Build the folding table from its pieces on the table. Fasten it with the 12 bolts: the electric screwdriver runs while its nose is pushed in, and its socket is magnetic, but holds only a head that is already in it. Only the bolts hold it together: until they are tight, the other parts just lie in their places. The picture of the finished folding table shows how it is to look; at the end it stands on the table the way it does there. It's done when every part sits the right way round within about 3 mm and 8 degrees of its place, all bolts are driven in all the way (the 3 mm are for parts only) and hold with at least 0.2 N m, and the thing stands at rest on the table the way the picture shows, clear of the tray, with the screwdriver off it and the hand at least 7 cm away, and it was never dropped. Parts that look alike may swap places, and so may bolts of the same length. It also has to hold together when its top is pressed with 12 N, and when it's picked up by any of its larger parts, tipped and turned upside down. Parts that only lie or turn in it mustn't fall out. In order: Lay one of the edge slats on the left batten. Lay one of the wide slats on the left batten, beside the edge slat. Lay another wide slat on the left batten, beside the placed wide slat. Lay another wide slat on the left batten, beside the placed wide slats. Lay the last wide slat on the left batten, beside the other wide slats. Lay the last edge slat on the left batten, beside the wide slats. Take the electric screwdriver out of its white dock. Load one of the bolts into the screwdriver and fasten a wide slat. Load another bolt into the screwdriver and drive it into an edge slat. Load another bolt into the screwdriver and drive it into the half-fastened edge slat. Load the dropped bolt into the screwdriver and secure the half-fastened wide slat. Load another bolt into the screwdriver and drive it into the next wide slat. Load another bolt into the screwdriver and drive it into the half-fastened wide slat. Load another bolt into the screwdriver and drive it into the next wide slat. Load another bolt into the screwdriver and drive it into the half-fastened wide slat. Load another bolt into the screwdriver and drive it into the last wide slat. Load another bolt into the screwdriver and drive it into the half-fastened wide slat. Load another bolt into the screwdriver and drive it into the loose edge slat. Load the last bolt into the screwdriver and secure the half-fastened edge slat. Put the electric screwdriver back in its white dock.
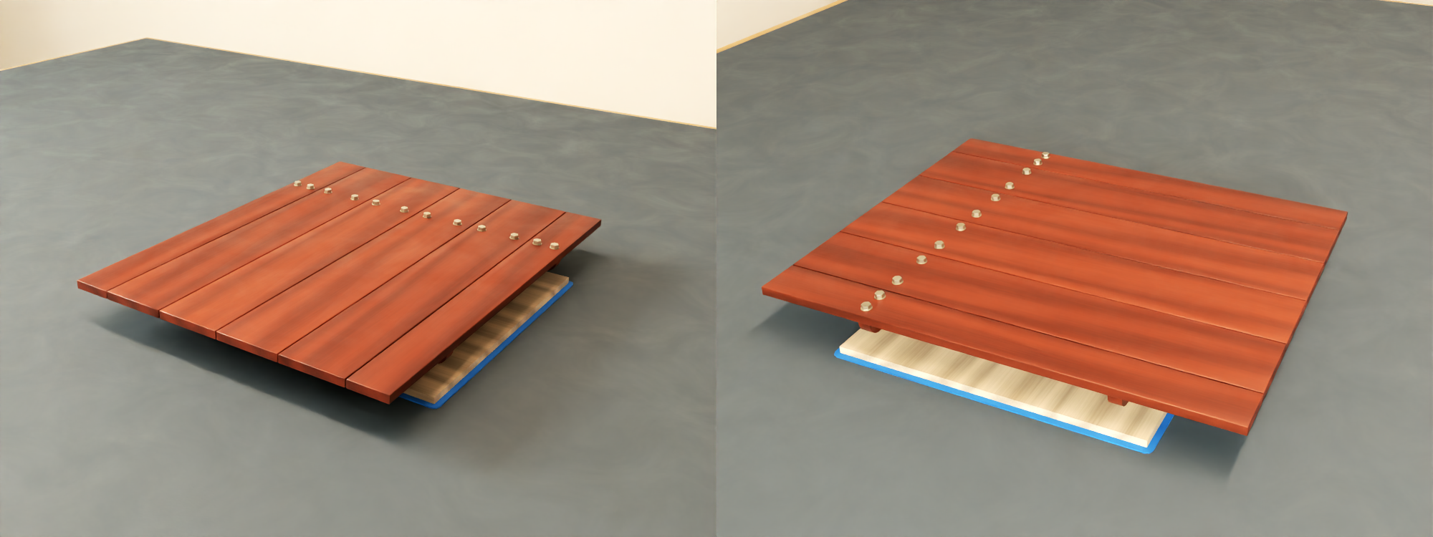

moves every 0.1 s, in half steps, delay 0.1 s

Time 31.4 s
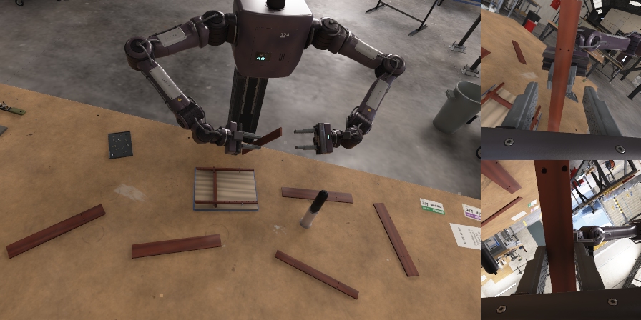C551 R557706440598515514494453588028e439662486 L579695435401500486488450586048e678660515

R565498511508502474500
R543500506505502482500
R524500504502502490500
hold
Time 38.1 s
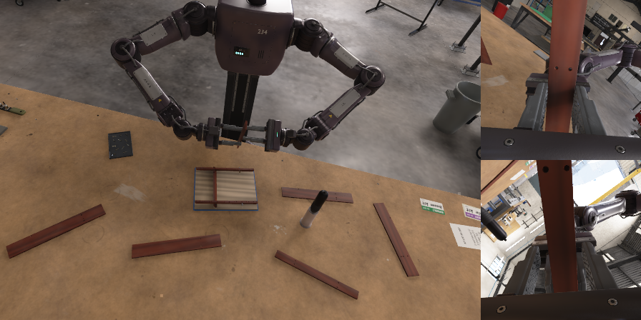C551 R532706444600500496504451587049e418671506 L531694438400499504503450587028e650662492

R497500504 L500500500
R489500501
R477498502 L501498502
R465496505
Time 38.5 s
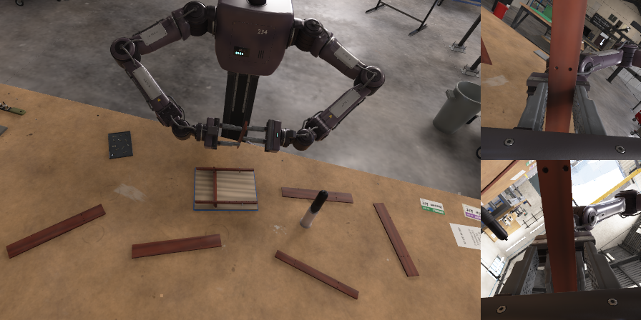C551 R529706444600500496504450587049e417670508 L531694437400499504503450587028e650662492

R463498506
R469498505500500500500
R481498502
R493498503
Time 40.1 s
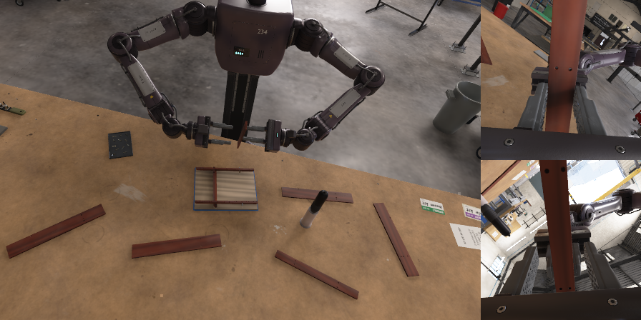C551 R521705444600500496504450587049e414668512 L531695437400501504502449586028e650662491

R458508504500500513500 L505526487516498477500
R444516504500500524500 L507540481523496465500
R438528505502500541500 L510550480526494457500e486464475
R438536505503500554500 L514554478529492453500
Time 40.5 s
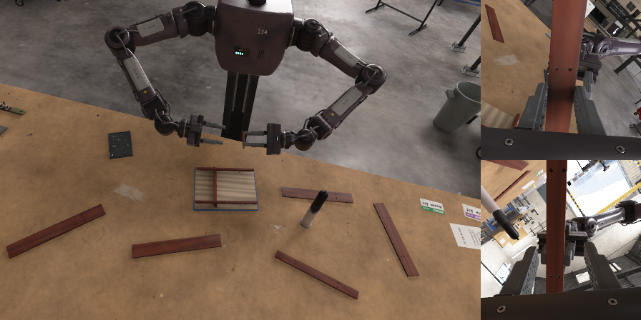C551 R511708445599515495511451586049e411661516 L532702434402521503490439578028e649656488

R437536503504500560500e493450499 L518552476529488453500
R435536504503500563500 L518552476528484452500
R437534503502498561500 L519554475527482450500
R440534504502498561500 L523556474527480450500e451464457
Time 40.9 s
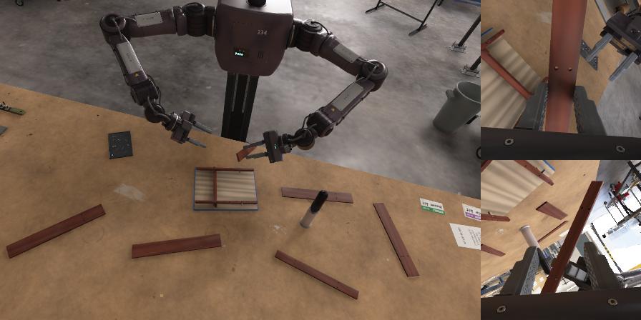C551 R497717445583556496532459585049e410651516 L536714428416554502458432561028e643650482

R439536502503500563500 L521556475524476451500
R435536502503500563500 L521552475519476451500
R431534504504500565500 L520552477517474452500
R432532505504500565500 L521550479516472453500
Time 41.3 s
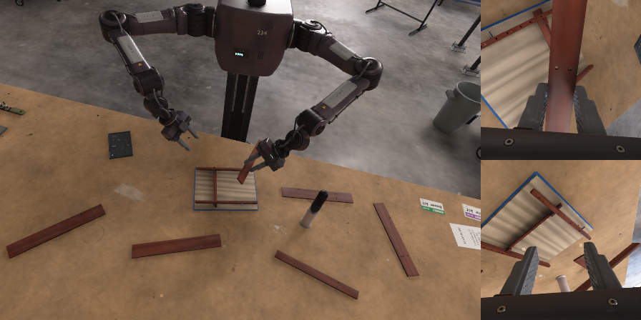C551 R481726445543590498549479585049e412647510 L541728421445583501422448536028e630644473

R436530506502498561500e532476445 L525552477513470452500
R444524504503498554500e534470446 L527552477510468451500e404492461
R460514503501500539500e530470455 L526552475508466452500
R478508504500500524500e525474468 L521548475505468458500
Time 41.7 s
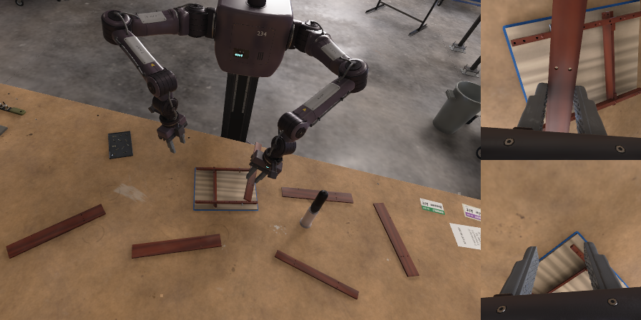C551 R469731446508600500553496585049e418641500 L546739416474597500404475514028e611642465

R491506504500500513500 L517546485502476466500
R499500503 L515542491501482473500
L510534493499488485500e449536495
Re504498494 L505532502501496493500
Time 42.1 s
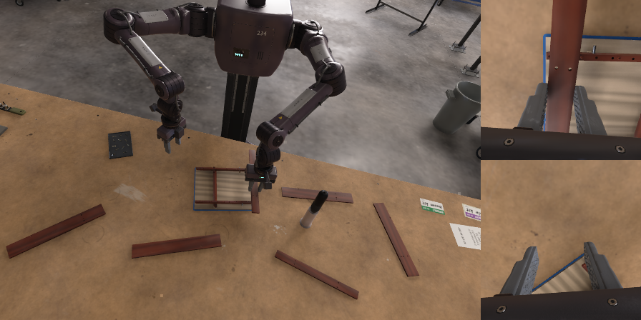C551 R466732446500600499553501585049e420638498 L549750411499600499400499495028e596648462

L506524504
L504512503500500500500
L500500500
hold
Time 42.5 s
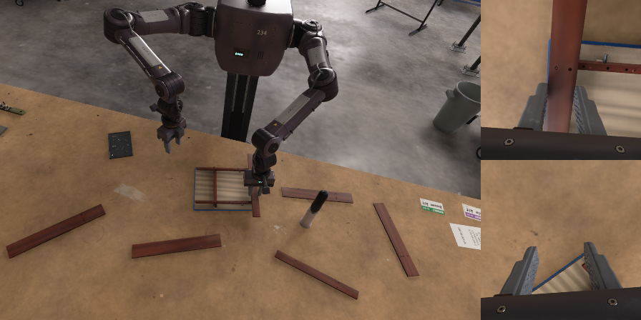C551 R467732446500600499553501585049e420639498 L550753411500600499400500495028e595651462

hold
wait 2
L504498503
hold
hold
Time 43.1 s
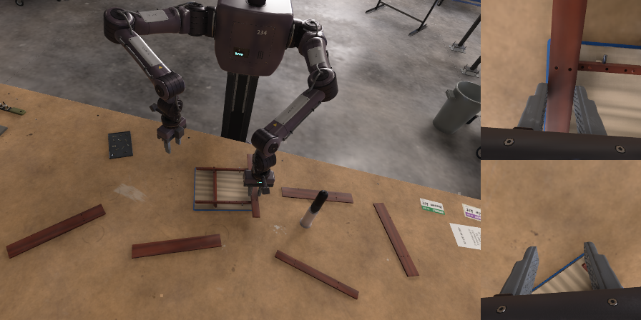C551 R467732446500600499553501585049e420639498 L550753411500600499400500495028e595651462

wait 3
L502502504
L504504503
L504506505498498501500
L504506505
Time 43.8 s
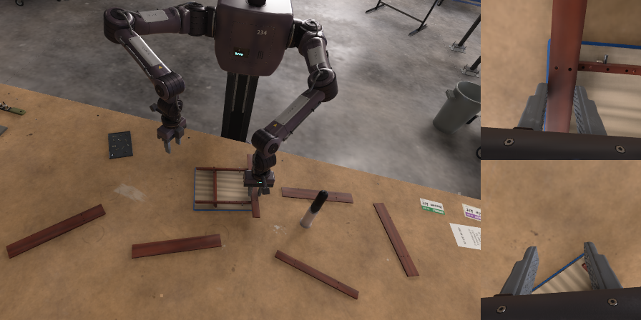C551 R467732446500600499553501585049e420639498 L550754412500600499400500494028e596652462

L506506504
L504506503499500498500
hold
L501500502
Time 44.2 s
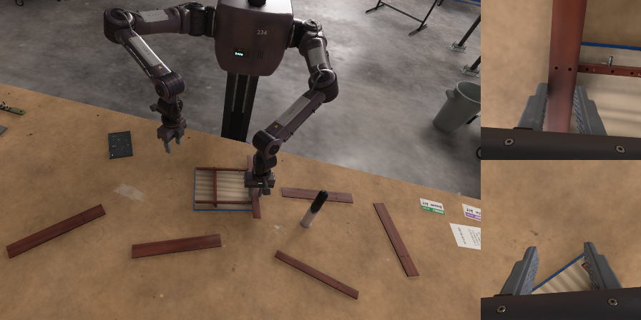C551 R467732446500600499553501585049e420639498 L550756412501600499400501494028e595653463

hold
hold
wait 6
L503500501501498502500
hold
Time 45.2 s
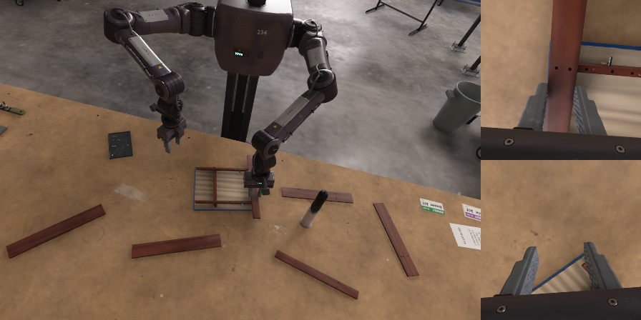C551 R467732446500600499553501585049e420639498 L550756412501600499400500494028e595653463

L504500503
hold
hold
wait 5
L504500503499500498500
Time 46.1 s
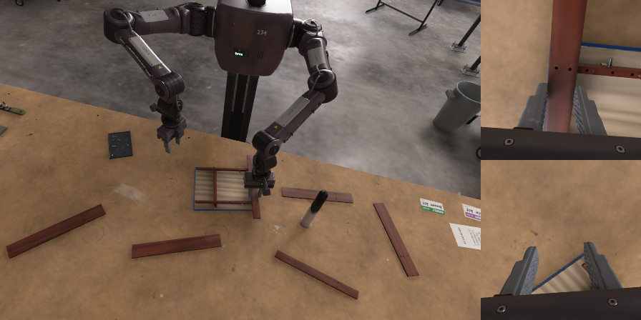C551 R467732446500600499553501585049e420639498 L550756412500600499400500493028e596653463

hold
L504502503
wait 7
L504502503500502500515
L504502503500502500513
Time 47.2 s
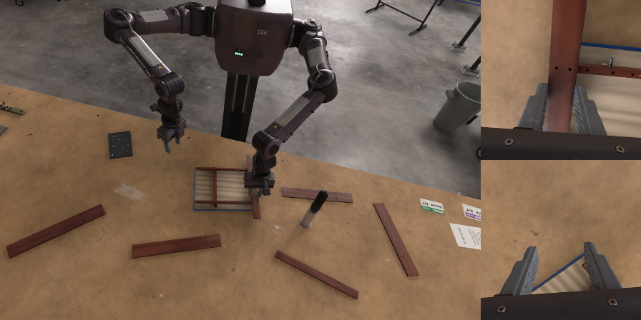C551 R467732446500600499553501585049e420639498 L551756412501600499400500494028e595653463

hold
hold
L501496502
L502490504
